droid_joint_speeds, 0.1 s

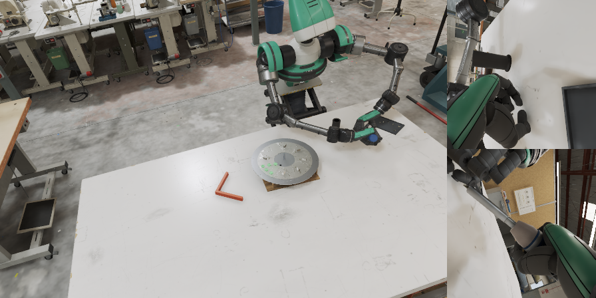R joints 59 9 -38 64 100 -40 -106, 690 89 58, 63 52 -58, -18 82 54, 0, tips 35 64 103, 20 37 69, 5 36 69, -9 31 65, -21 30 63. L joints 88 57 -89 100 119 -46 -105, 542 115 -1, 47 -25 -85, 46 89 0, 1, tips 18 -35 105, 19 -59 107, 6 -43 74, -10 -41 65, -21 -39 59. Torso joints 149. Base. Camera 1561 -770 1064, -75 12 -66, 26 96 -13

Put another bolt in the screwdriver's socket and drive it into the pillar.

[-0.03, 0.38, 0.13, 0.52, -0.33, -0.09, 0.36, 1.00, 0.000, 0.000, 0.000, 0.000, 0.000, 0.000, 0.000, 0.000, 0.000, 0.000, 0.000, 0.000, 0.000, 0.000, 0.000, 0.09, 0.09, -0.02, 0.10, -0.05, 0.03, 0.26, 0.96, 0.000, 0.000, 0.000, 0.000, 0.000, 0.000, 0.000, 0.000, 0.000, 0.000, 0.000, 0.000, 0.000, 0.000, 0.000, -0.001, 0.000, 0.000, 0.00]
